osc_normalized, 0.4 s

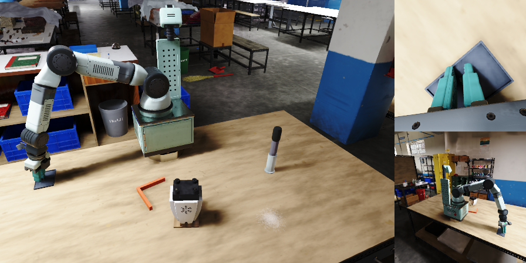R 18 -578 18, -13 -20 -97, -84 54 0, 15. Camera 1102 -277 797, -79 33 -52, 38 93 1

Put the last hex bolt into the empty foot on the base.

[0.000, 0.000, 0.000, 0.000, 0.000, 0.000, 0.83]
